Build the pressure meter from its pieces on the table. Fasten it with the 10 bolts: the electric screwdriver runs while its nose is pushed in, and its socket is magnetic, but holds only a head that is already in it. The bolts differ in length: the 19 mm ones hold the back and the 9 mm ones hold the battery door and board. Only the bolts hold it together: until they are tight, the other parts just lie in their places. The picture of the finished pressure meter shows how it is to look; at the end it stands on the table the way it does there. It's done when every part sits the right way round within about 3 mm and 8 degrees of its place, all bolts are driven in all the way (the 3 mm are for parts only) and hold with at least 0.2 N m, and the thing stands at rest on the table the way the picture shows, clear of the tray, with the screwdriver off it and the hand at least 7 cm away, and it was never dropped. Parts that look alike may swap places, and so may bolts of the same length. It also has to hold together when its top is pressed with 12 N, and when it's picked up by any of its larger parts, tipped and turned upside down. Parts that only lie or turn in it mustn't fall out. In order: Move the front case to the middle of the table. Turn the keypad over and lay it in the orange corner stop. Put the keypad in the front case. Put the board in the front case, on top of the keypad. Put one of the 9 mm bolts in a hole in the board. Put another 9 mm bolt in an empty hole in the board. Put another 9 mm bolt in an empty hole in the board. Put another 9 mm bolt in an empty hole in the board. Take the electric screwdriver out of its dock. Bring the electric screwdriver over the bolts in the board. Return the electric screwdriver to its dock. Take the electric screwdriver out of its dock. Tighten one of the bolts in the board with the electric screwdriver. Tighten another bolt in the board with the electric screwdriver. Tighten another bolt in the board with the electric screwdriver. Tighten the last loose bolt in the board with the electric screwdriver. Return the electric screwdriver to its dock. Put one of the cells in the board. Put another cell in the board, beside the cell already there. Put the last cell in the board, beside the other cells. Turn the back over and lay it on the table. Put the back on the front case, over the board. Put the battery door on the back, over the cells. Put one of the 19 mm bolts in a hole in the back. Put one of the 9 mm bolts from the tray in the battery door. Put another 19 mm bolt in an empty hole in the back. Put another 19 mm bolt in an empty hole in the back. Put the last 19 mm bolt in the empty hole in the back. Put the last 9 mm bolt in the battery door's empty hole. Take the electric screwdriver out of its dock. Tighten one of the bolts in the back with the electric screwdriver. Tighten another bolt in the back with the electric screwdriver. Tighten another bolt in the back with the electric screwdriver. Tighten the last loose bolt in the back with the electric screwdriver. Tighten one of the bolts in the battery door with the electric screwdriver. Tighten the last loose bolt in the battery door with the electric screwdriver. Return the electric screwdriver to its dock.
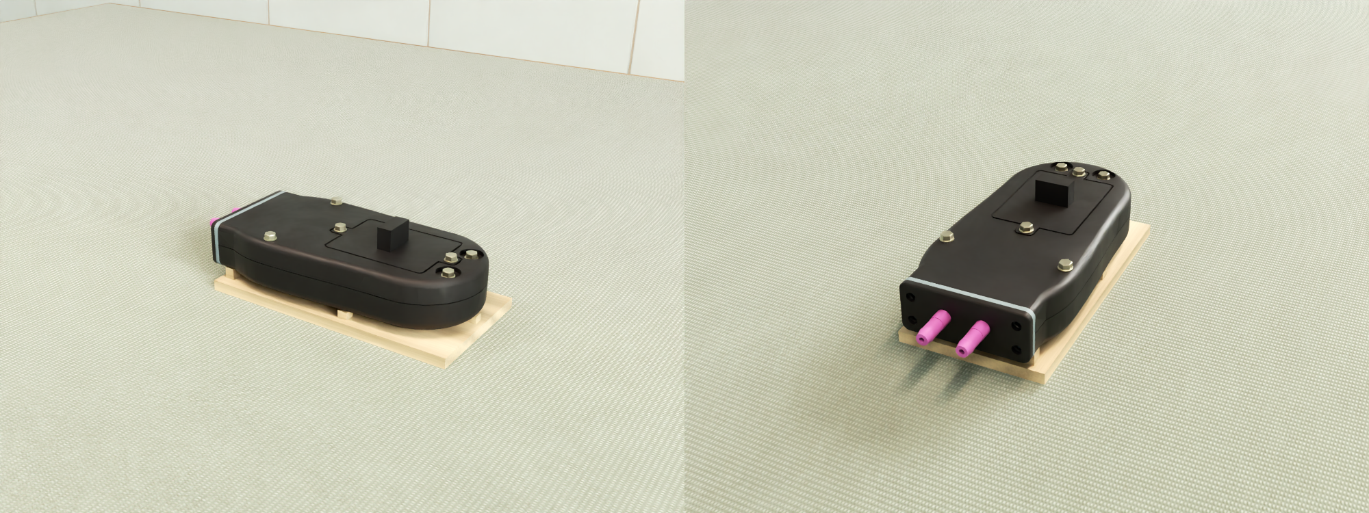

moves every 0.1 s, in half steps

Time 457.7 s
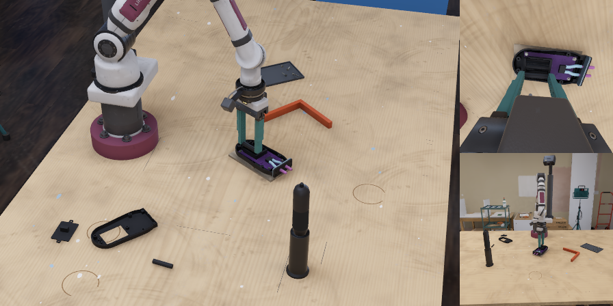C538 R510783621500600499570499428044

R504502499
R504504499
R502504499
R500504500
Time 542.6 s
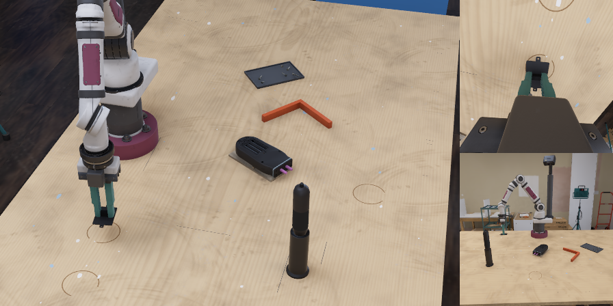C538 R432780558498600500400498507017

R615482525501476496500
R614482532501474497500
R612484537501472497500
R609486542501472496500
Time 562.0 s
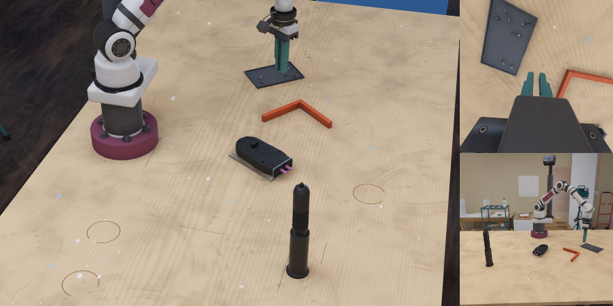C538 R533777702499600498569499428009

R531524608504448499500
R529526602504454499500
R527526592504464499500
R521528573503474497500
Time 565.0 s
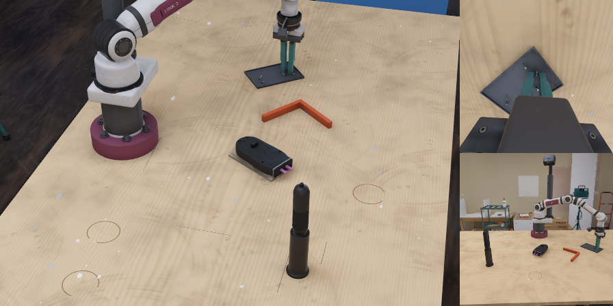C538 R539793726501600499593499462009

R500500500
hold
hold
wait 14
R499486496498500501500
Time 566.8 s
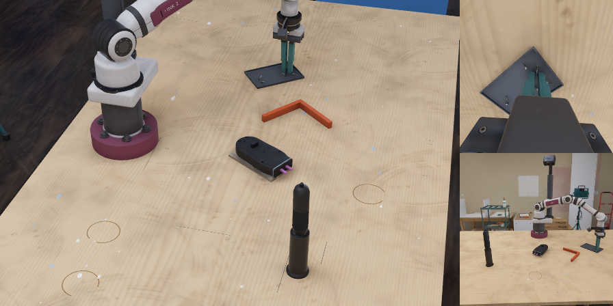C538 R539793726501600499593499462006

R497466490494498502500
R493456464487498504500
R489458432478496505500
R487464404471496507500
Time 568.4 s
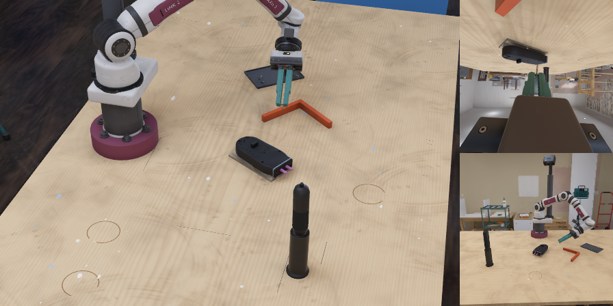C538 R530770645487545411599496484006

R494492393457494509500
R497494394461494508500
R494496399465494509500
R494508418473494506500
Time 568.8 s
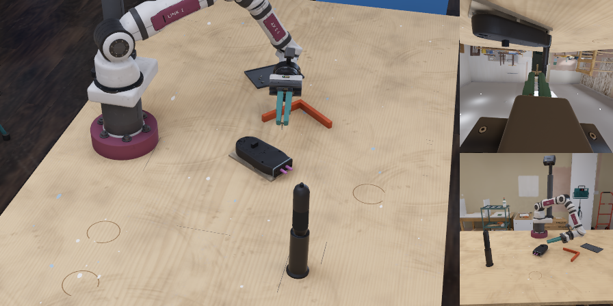C538 R529769624489520403599498488006

R496526447478496505500
R497540471487498504500
R498542486494498502500
R498530494
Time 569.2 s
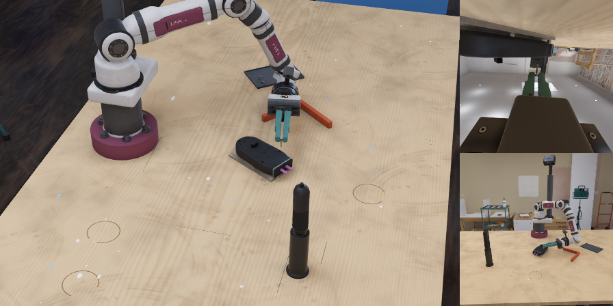C538 R528776618490511401600499490006

R499514498
R500504500
hold
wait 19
R498500501498500501500
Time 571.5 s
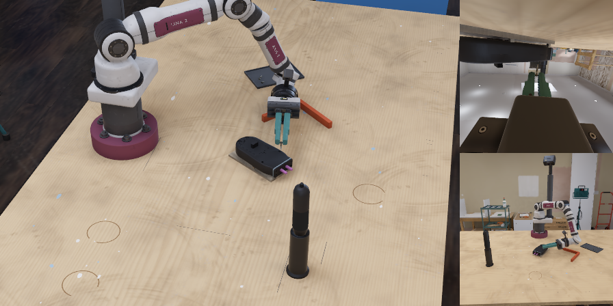C538 R528777618491511401600499490006

R496502501498502501500
R498504501
R499506498
R499506498
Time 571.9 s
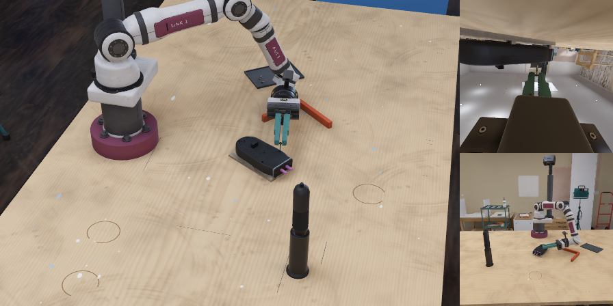C538 R528778618490511401599499489006

R500506500
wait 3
R501500502
hold
R498500501
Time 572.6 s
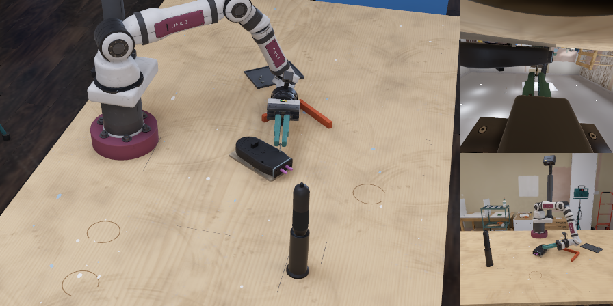C538 R528778618490510401599499489006

hold
R499500498
hold
R502500499
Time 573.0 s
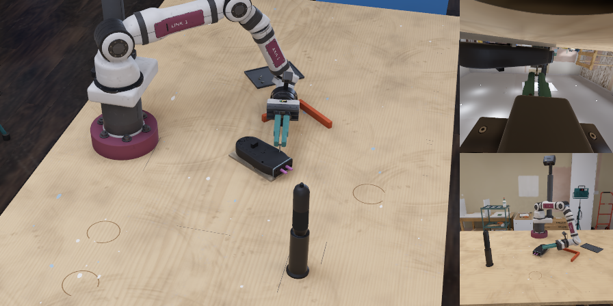C538 R528778618490511401599499489006

hold
hold
R500502500
R500504500
hold
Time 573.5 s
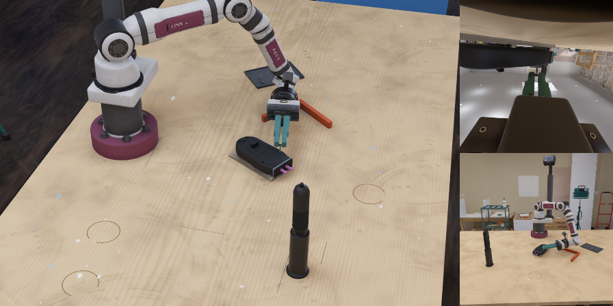C538 R528779618490511401599499489006

hold
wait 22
R500502500
R500506500
R500508500
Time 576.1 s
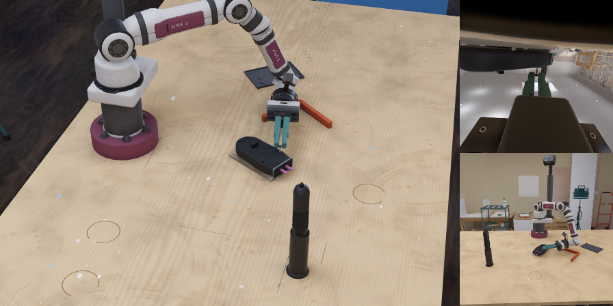C538 R528780618490511401599499489006

R500506500
R500506500
R500508500
hold
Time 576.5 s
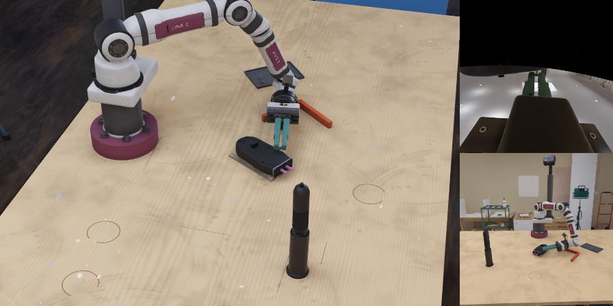C538 R528781618490511401599499489006

R500502500500500500514
R500500500500500500507
hold
hold
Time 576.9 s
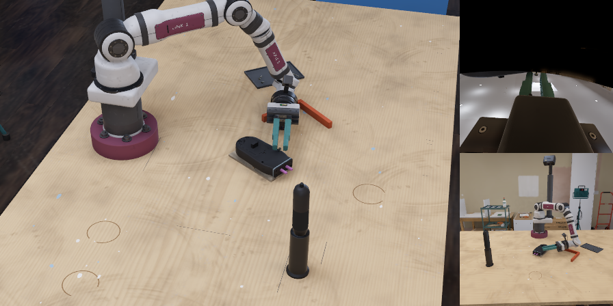C538 R528781618490510401599499489013

hold
R501500502
R501498504
R500490508
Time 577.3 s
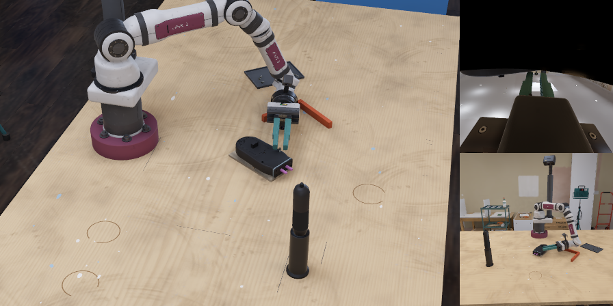C538 R528781618490511401599499489013

R502480512
R501482510
hold
hold
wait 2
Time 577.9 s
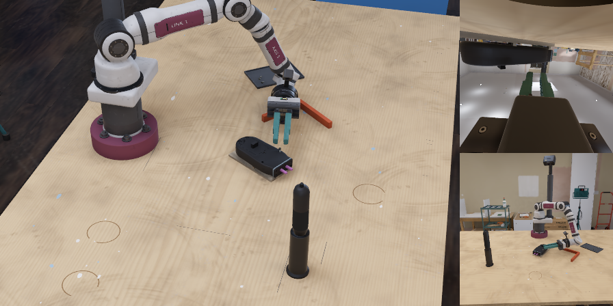C538 R528778620490511401599499489013

hold
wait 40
R500494508502500499497
R503484529506498500507
R504478553513498500500
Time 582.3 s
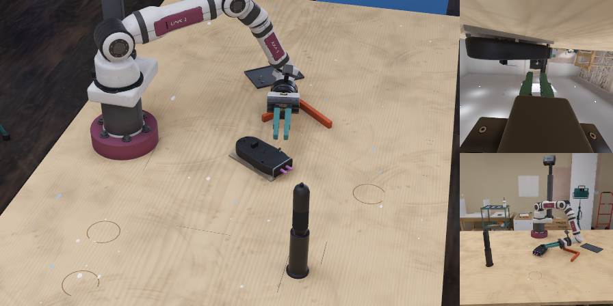C538 R529776624491514401600500491010

R505480578523498501500
R507488598532496501500
R509496610538496501500
R510502614544496501500
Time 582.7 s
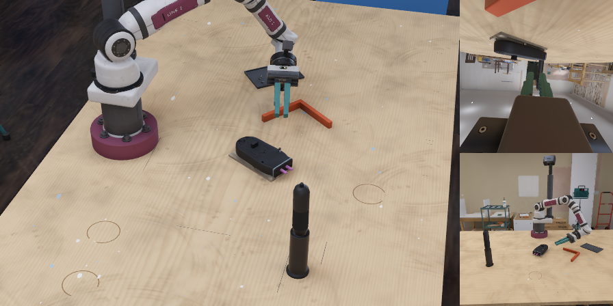C538 R530774645493536407600502494010

R508502615549494502500
R506500615551494501500
R508502621553494502500
R509506625557492501500
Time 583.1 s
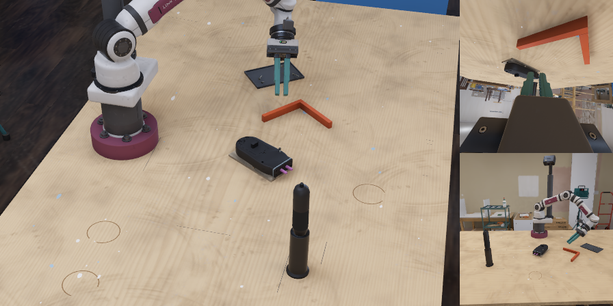C538 R531774669497566425600505500010

R510512627559492501500
R511516624557492501500
R510514620557494501500
R510512618557494501500
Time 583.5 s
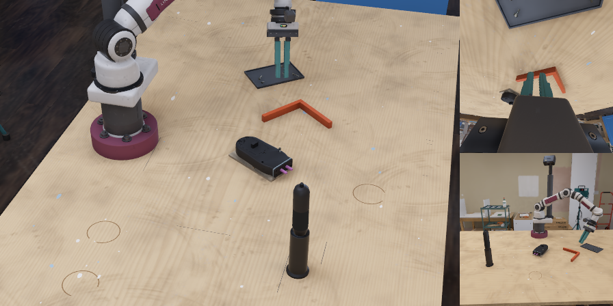C538 R533777694499590456600504507010

R509510623554492500500
R509512625551492501500
R510516620546494500500
R510518612540496500500
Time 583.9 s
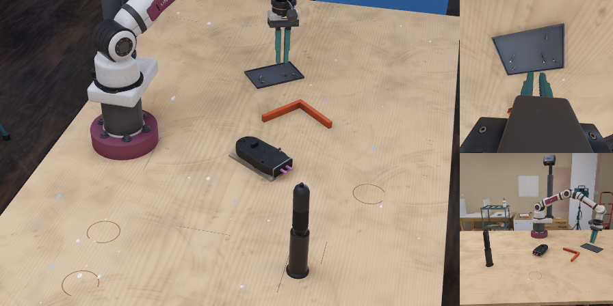C538 R535780719500599487599502512010

R507518598534496500500
R505520576525496501500
R506528546519498500500
R505530522
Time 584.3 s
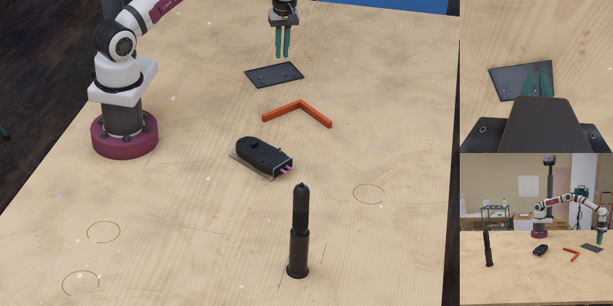C538 R535785732499600502599500514010

R504520507506500500500
R503506501504500499500
hold
hold
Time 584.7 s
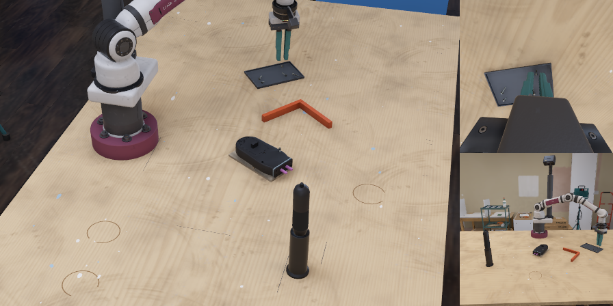C538 R536787733500600504599500515010

hold
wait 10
R500508494
R502520485
R503524484
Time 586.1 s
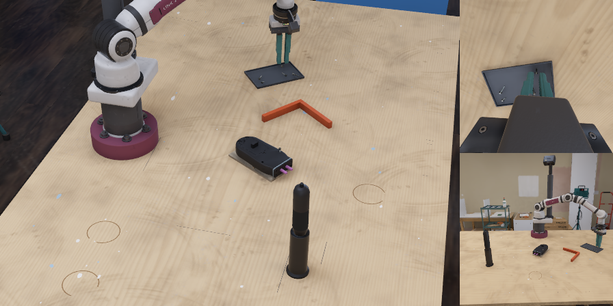C538 R536789731500600504599500514010

R501522491
R499518498
R500514500
R500508500
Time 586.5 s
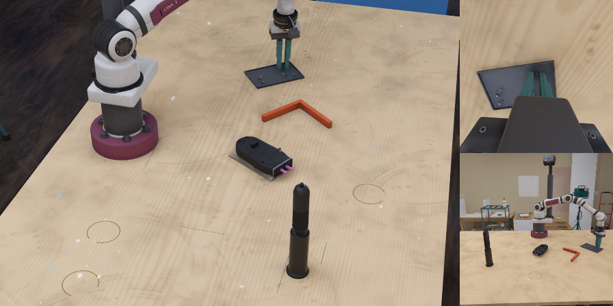C538 R536793730500600504599500515010

R500502500500500500490
hold
hold
hold
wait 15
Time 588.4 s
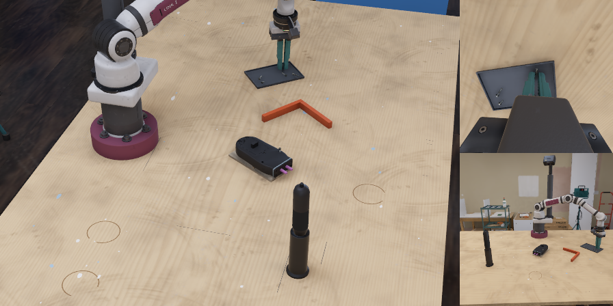C538 R536793730500600504599500515006

R501484496498502501500
R500464485494504502500
R503460455487508504500
R507468420478512509500
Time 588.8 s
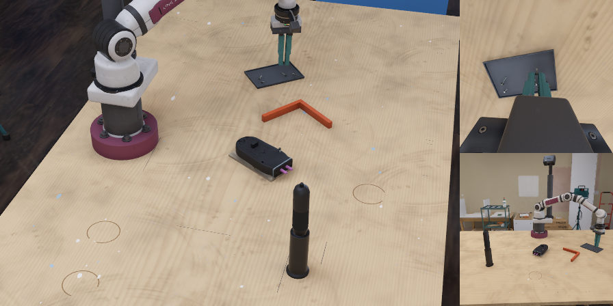C538 R537786724498600499599502510006

R510474398470518511500
R510474390466520513500
R504476384462522512500
R496480380458524513500
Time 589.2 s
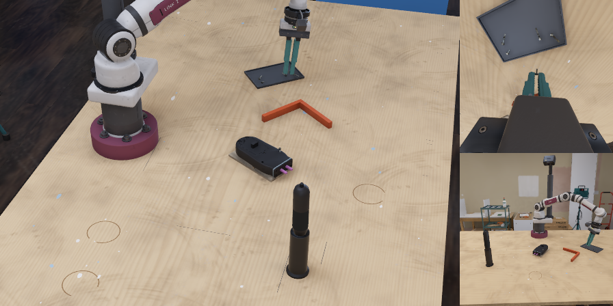C538 R538781701488597477599511494006

R486482381455526516500
R477482384453526517500
R473480385453528517500
R470480384453528517500
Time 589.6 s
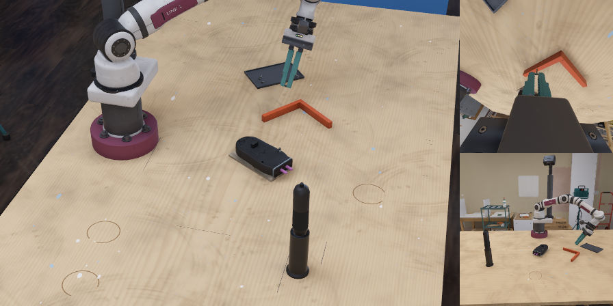C538 R534777677471583453594516471006

R463478386451528517500
R456478390451528517500
R448480393453526517500
R442486392455526516500
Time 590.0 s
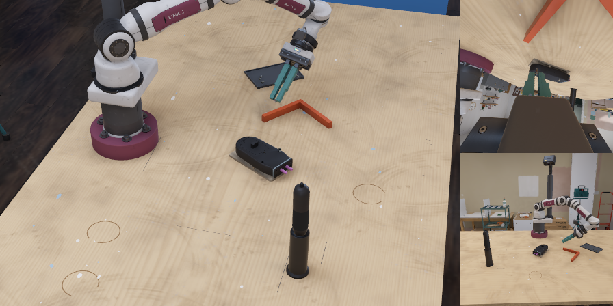C538 R525773655452561436585512449006

R441490399459524515500
R443496405461524516500
R442500415464520513500
R441504426470518511500
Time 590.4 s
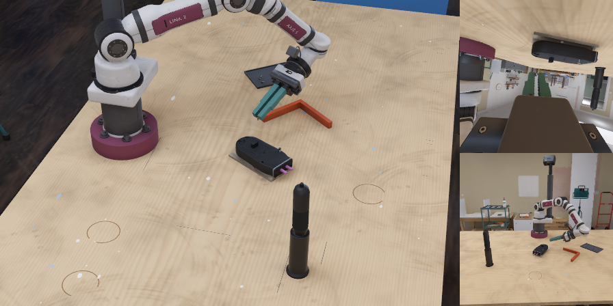C538 R513772636437538432574504433006

R449512445478514509500
R461524462481510508500
R476532478487506504500
R491534492
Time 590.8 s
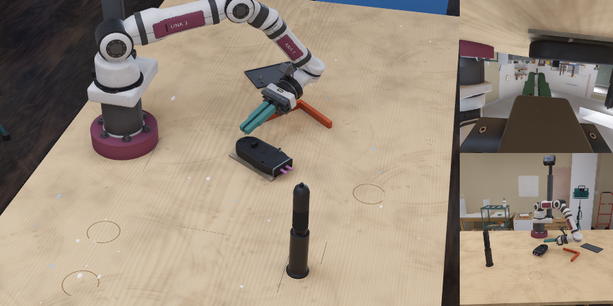C538 R506777629431527433570499428006

R499524498
R502512499
hold
hold
hold
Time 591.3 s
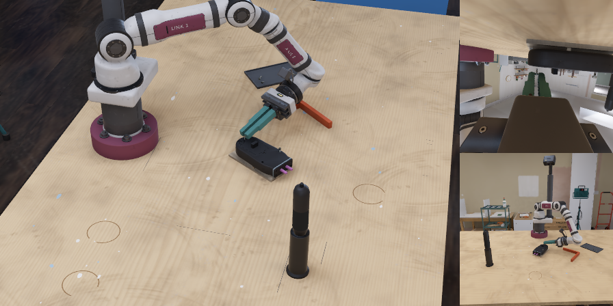C538 R506779629431528433570499428006

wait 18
R500504500
R501508502
hold
R498504501
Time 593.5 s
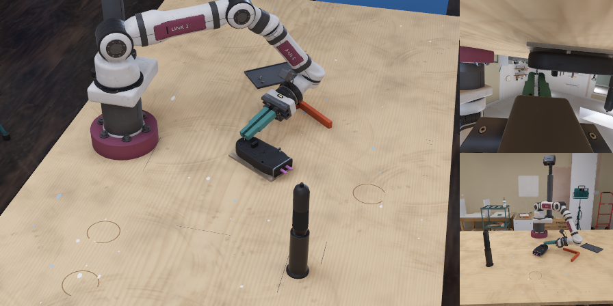C538 R506780629431528433570499428006

hold
hold
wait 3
R502500499
hold
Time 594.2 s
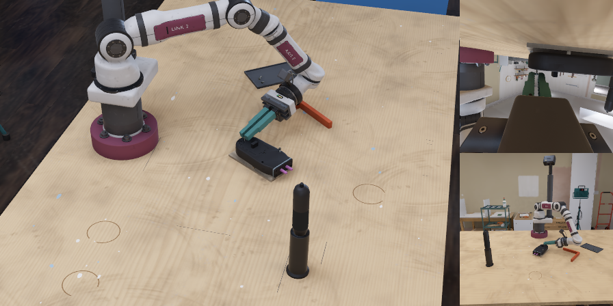C538 R506781629431528433570499428006

hold
R501500502
hold
R498500501
hold
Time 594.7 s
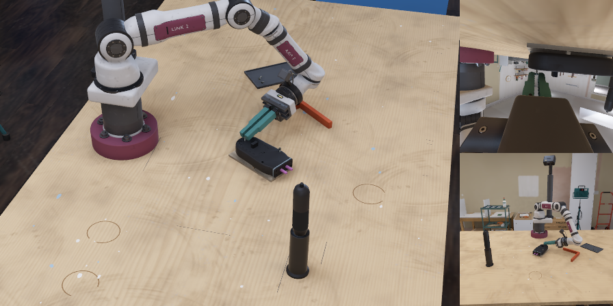C538 R506781629431528433570499428006

R499502498
hold
R500504500
hold
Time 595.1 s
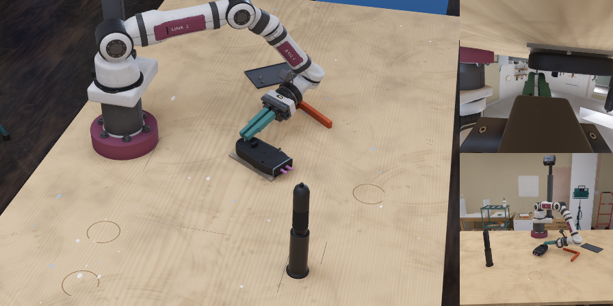C538 R506781629431527433570499428006

hold
hold
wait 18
R500502500
R500500500
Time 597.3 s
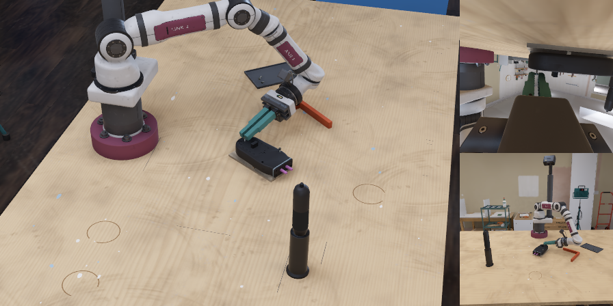C538 R506781629431527433570499428006

hold
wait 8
R500502500
hold
R500504500
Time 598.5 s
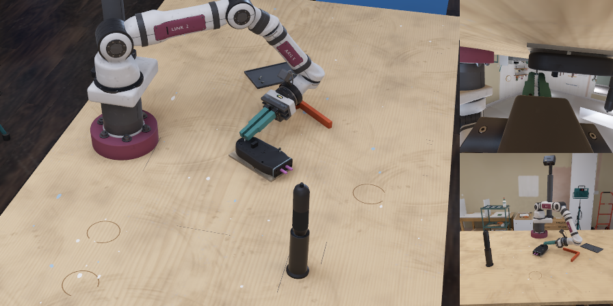C538 R506781629431527433570499428006

hold
hold
hold
R502504499
R499502498
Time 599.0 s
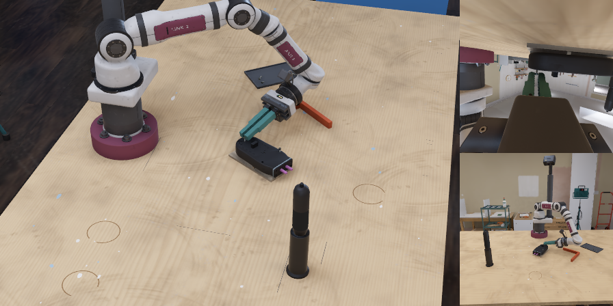C538 R506781629431527433570499428006

R497502499
R501502502
hold
R501502502
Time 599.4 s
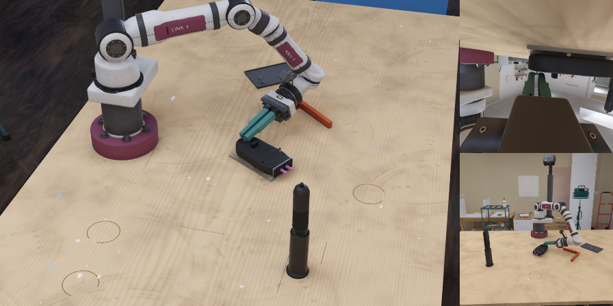C538 R506781629431528433570499428006

R500502500
R500504500
hold
R500504500
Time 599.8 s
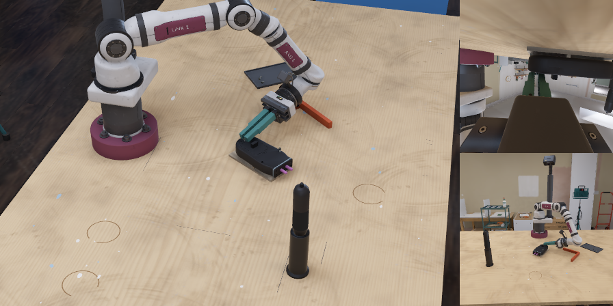C538 R506782629431528433570499428006

hold
R501504502
hold
R500506500501500502500
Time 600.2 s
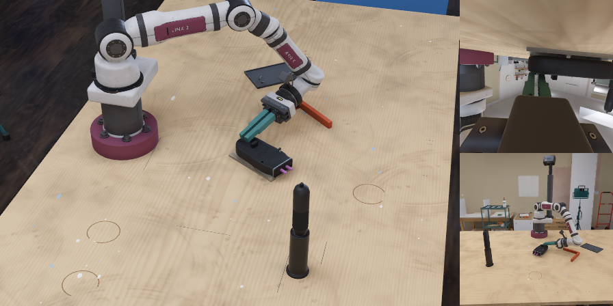C538 R506782629431527433570499428006

hold
R500504500500500500500
R500502500498500501500
R500502500499500503500
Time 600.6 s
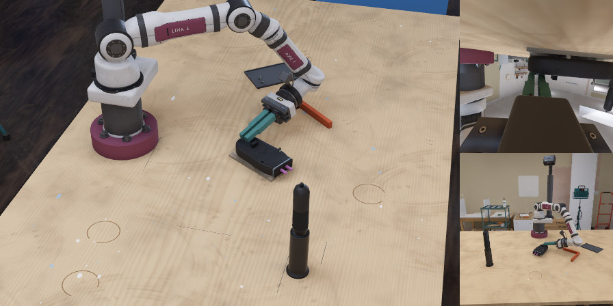C538 R506782629431525432570499428006

R500500500502500499500
hold
hold
hold
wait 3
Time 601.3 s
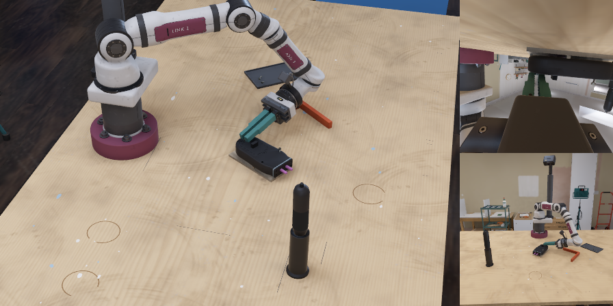C538 R506782629431526432570500428006

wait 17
R500500500503500497500
hold
R500500500501502497514
R501498502500502500507
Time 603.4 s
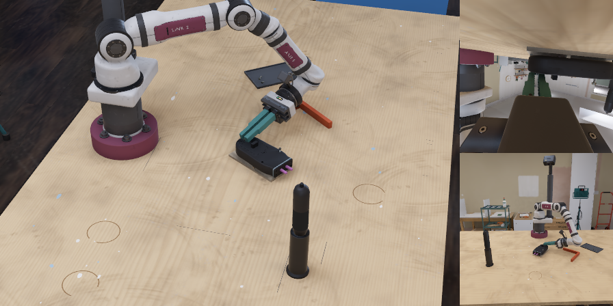C538 R506782629431528433570499428011

R500498500500500500500
R501500502
R503498503
R506492506
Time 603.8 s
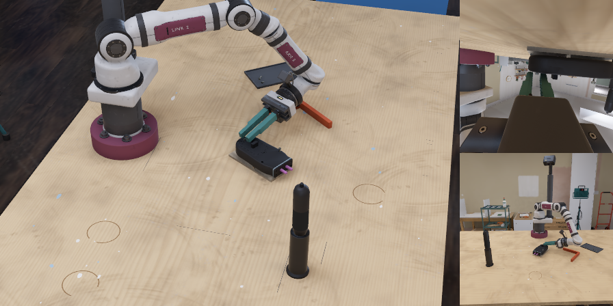C538 R506782629431528433570499428013

R509482508
R506480506
hold
R501498502
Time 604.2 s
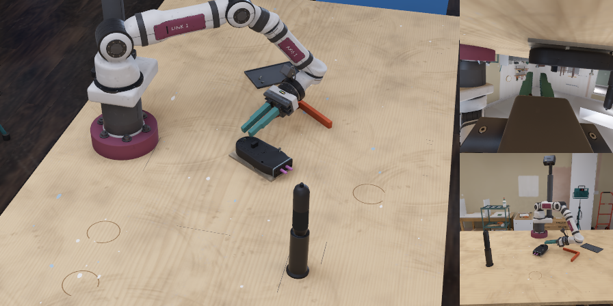C538 R508778631431528433570499428013

hold
R500500500
hold
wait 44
R504496507502498499497
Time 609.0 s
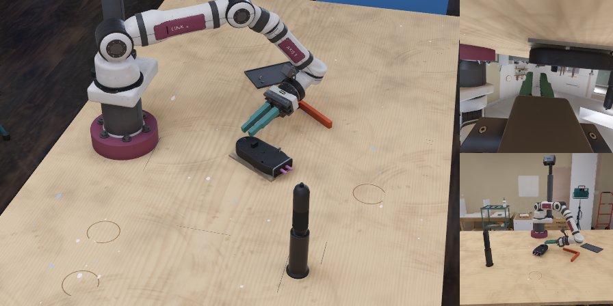C538 R508778631431528433570499428013

R512488524506494498507
R521482546516488497500
R528484575526482496500
R531488593534476496500
